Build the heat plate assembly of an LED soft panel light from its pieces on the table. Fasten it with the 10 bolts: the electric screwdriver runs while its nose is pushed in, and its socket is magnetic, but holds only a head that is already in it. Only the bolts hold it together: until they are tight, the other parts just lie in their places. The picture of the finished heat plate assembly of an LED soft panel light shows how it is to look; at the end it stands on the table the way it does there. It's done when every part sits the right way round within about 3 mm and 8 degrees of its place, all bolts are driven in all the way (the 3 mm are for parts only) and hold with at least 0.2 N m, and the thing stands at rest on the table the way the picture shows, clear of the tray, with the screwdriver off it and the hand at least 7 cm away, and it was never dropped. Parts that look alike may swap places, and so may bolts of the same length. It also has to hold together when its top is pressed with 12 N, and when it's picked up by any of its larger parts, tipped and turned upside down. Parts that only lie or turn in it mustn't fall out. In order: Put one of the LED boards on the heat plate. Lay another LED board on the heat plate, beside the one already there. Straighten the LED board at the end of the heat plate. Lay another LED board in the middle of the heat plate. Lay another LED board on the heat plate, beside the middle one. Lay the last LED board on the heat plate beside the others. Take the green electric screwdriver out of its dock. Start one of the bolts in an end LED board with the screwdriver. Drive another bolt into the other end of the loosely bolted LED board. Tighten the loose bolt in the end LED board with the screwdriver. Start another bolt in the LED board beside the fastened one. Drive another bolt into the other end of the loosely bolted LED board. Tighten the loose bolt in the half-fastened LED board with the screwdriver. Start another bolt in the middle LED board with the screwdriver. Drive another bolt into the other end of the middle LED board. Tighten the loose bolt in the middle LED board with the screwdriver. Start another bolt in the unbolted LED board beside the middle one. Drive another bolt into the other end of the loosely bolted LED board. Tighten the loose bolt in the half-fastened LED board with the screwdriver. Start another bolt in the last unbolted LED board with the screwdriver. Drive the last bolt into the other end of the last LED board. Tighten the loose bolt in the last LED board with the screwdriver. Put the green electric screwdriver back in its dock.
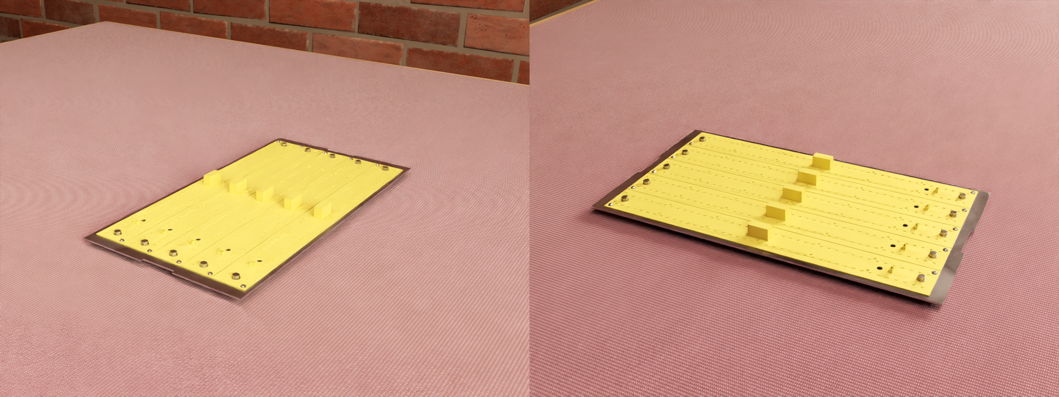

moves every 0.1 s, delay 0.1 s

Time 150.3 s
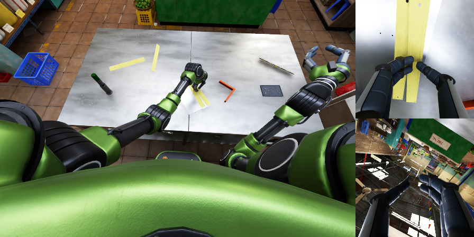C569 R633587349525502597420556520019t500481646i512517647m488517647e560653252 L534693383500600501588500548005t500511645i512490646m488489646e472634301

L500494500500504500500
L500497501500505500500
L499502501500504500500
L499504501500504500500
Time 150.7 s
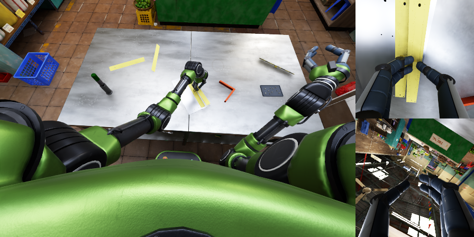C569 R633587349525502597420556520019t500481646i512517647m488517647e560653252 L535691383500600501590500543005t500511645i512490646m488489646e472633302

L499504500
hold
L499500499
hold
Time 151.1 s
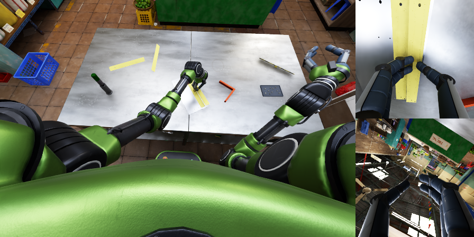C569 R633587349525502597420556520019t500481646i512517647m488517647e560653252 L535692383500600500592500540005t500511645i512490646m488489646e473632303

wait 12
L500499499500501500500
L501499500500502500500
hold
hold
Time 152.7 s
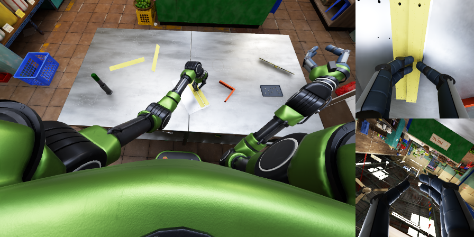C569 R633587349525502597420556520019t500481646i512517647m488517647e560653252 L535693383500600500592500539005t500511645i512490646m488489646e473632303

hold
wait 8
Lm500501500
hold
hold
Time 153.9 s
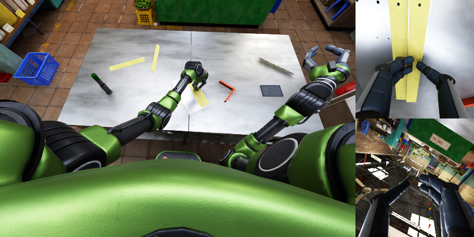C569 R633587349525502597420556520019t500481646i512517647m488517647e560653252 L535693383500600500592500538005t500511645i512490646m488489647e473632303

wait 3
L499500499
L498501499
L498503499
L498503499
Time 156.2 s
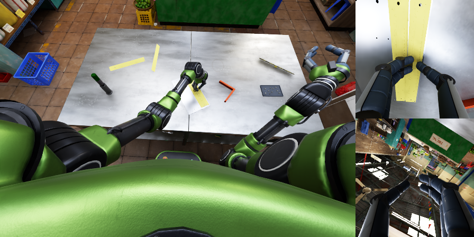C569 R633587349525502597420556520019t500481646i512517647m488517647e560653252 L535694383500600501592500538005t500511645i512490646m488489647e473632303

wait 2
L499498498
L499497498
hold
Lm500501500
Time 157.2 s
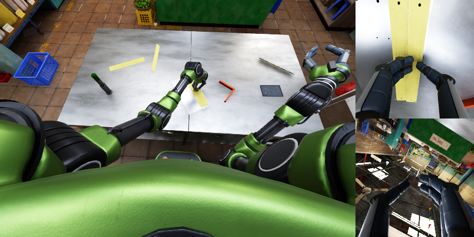C569 R633587349525502597420556520019t500481646i512517647m488517647e560653252 L535693383500600500592500538005t500511645i512489647m488489647e473632303

hold
Li500501500
Lm500502500
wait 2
L499500499
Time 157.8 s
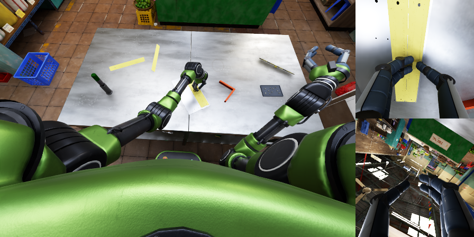C569 R633587349525502597420556520019t500481646i512517647m488517647e560653252 L535694383500600500592500538006t500512645i512489647m488489647e473632303

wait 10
Lt500499500i500501500m500501500
L499499499t500501500i500499500m500499500
Lt500502500i500498500m500498500
Lt500503500i500497500m500497500
Lt500504500i500496500m500496500
Lt500505500i500495500m500494500
Lm500496500
Li500497500
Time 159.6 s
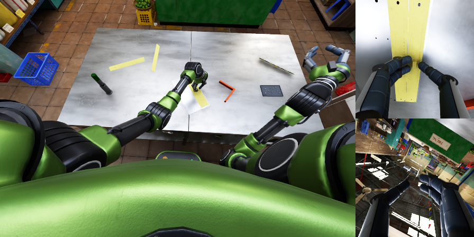C569 R633587349525502597420556520019t500481646i512517647m488517647e560653252 L535694383500600500592500538014t500516645i512485647m488485647e473632303

hold
Lt500501500
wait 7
L499498499
L498491500
L497482501
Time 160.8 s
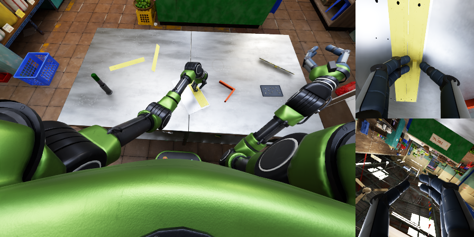C569 R633587349525502597420556520019t500481646i512517647m488517647e560653252 L535694383500600500592500538019t500519645i512482647m488483647e473632303

L494479509
L490483517
L487488525
L486492528500499500500
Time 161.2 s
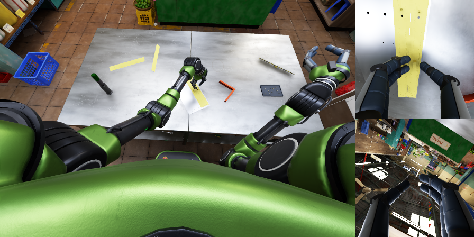C569 R633587349525502597420556520019t500481646i512517647m488517647e560653252 L533688386500600500592500538019t500519645i512482647m488483647e473631305

L486494529
L486494529
L488494525
L490494521
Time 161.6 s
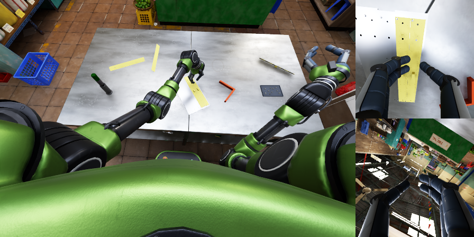C569 R633587349525502597420556520019t500481646i512517647m488517647e560653252 L529686397500600500592500539019t500519645i512482647m488483647e473624312

L493496513
hold
hold
hold
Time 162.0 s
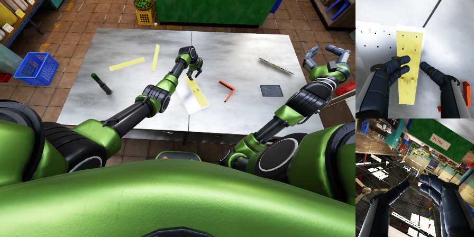C569 R633587349525502597420556520019t500481646i512517647m488517647e560653252 L527685402500600500592500539019t500519645i512482647m488483647e473619317

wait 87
Rt500499500i500501500m500501500
R499506496496501501500t500491500i500510500m500509500 L498491499
R498516493491502502500t500483500i500518500m500518500 L496480499
R498529490484503504500t500477500i500524500m500524500 L484472496504497500500
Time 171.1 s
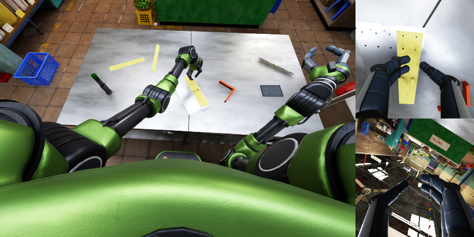C569 R633589349526504597419556519029t500476646i512523647m488522647e560653252 L527684402500600500592500539019t500519645i512482647m488483647e473619317

R498539488478504506500t500474499i500526499m500527499 L469470490508494502500
R498546486473505508500t500473499i500527499m500527499 L454471484511491503500
R498551484470505509500t500479499i500521499m500521499 L445471481513489504500
R499555483469505509500 L442471481513488504500
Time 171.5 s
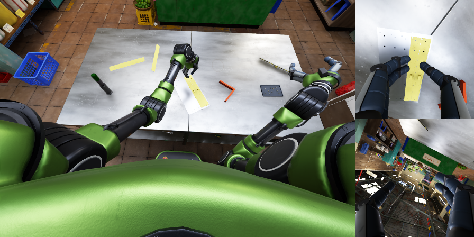C569 R633603345529530591416553509093t500444646i512554647m488554647e558654250 L516674399498600510589498545020t500519645i512482647m488482647e468629310

R500557483468505509500t500495500i500506500 L442471481514488505500
R501557483468506509500m500502500 L442469482514488505500
R500556484468506509500 L440466481514488505500
R499556485468506509500 L439466481514488505500
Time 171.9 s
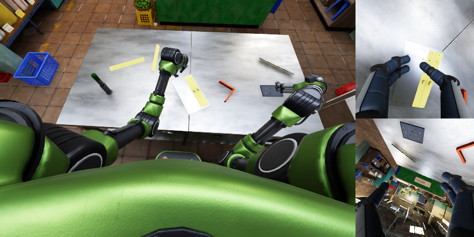C569 R633623339529564571411545496110t500436645i512563647m488562646e558654251 L497664394491596525582493557020t500519645i512482647m488482647e459641296

R498558486467506509500 L439468481514488505500
R499559485467506509500 L438470481514487505500
R501559484468506509500 L436471481514487505500
R503558483468506509500 L437471481514488505500
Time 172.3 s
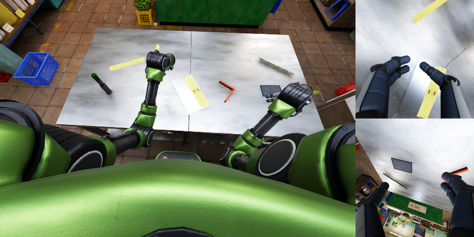C569 R633644334524588540406531488110t500436645i512563647m488563647e560653255 L476653389482590539574486566020t500519645i512482647m488482647e452647285

R504558482468506509500 L438471480514488505500
R503556482468506509500 L440472480514488505500
R500556483469505508500 L442472480514487505500
R500552485472505508500 L442472481514488505500
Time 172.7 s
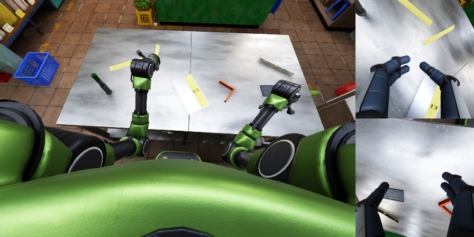C569 R634665327515599503402515486110t500436645i512563647m488563647e563652260 L455643383472582550565478573020t500519645i512482647m488482647e446651274

R500547486475505507500 L441471480515488505500
R501538488479504506500 L440471479515488505500
R501531490482503504500 L441471479515487505500
R500520493488502503500 L442470479514487505500
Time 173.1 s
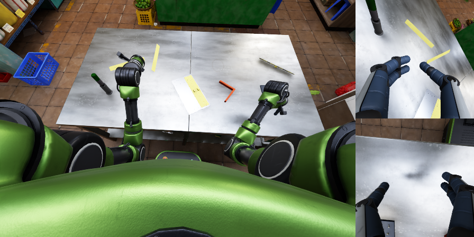C569 R634681322506596474401503489110t500436645i512563647m488563647e566650265 L435633377461571559556468576020t500519645i512482647m488482647e442653265

L443469480514488505500
L444470480514488504500
R500500499 L443471482514488505500
L442473482514488505500
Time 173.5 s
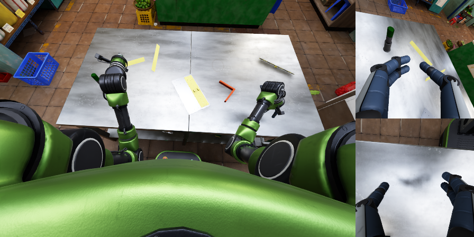C569 R634685321503594466401500490110t500436645i512563647m488563647e567649268 L415623371449559563546457577020t500519645i512482647m488482647e440654258

L440473483515488505500
L440471482515488504500
L441469482515487505500
L442470481514487505500
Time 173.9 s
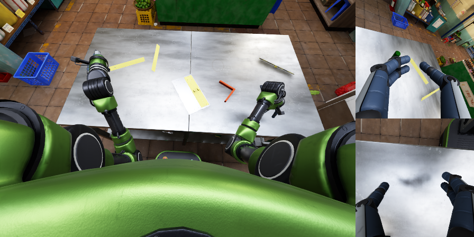C569 R634685321503594466401500490110t500436645i512563647m488563647e568649268 L395613366438545564538446575020t500519645i512482647m488482647e440654254

L443472481514487505500
L444473481514488504500
L445474482514488504500
L447474484513489504500
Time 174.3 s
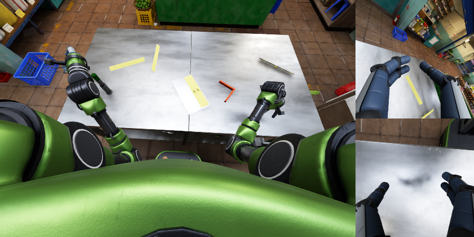C569 R634685321503594466401500490110t500436645i512563647m488563647e568649268 L377604361428533561531437571020t500519645i512482647m488482647e439654256

L451474486512490504500
L459478489510491504500
L466483491509493503500
L478490494506495502500
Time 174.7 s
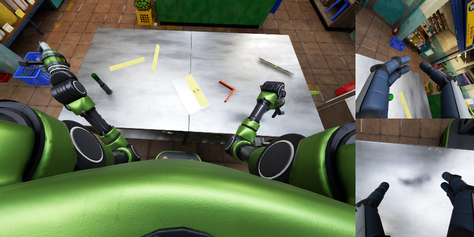C569 R634685321503594466401500490110t500436645i512563647m488563647e568649268 L359595356419520555526428564020t500519645i512482647m488482647e435654260

L488494496
hold
hold
L500500499
hold
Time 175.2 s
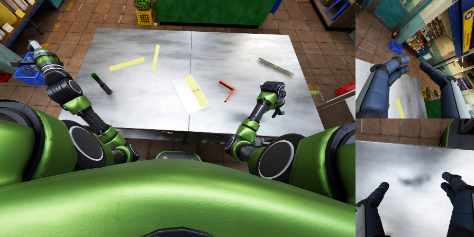C569 R634685321503594466401500490110t500436645i512563647m488563647e568649268 L354593355417517554524425562020t500519645i512482647m488482647e434653262

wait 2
B499496503
B497488509
B494479515
B492471521
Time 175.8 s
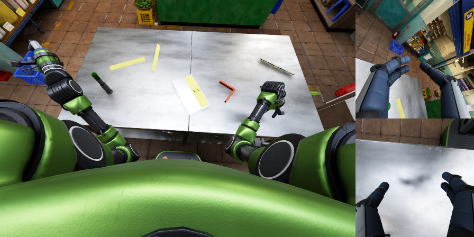C569 R635684321504594466401500489110t500436645i512563647m488563647e569649267 L355593354417518553524425562020t500519645i512482647m488482647e435653261

B490463526
B489455532
B488449537
B487444542
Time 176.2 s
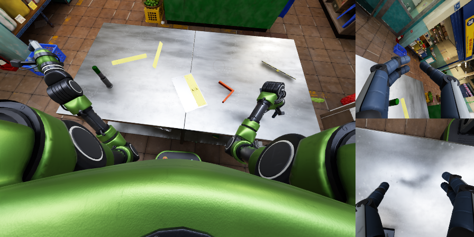C569 R638685325505594467401500487110t500436645i512563647m488563647e573651270 L357594350416517551522425563020t500519645i512482647m488482647e439654259

B485439545
B484435547
B484432549
B484430551
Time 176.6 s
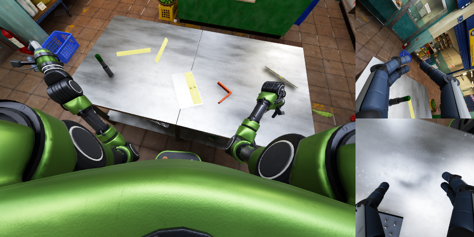C569 R641684326505594467401500486110t500436645i512563647m488563647e577649270 L360593348415517550522425563020t500519645i512482647m488482647e443653258

B484429551
B484430551
B484432550
B484434548
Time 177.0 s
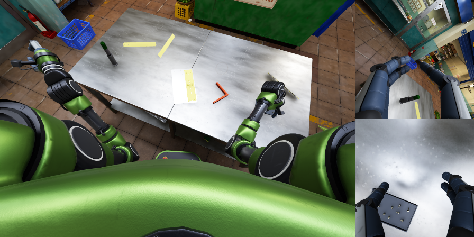C569 R641685327505594467401500486110t500436645i512563647m488563647e576649271 L360593349415517550522425563020t500519645i512482647m488482647e443653260

B485438545
B486443541
B488449537
R498499500 B489455533
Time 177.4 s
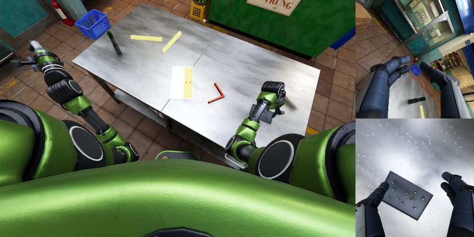C569 R636685330504594467401500487110t500436645i512563647m488563647e571650275 L356593356416517552523425562020t500519645i512482647m488482647e437654266

B491463528
B492471521
B494479515
B496487509
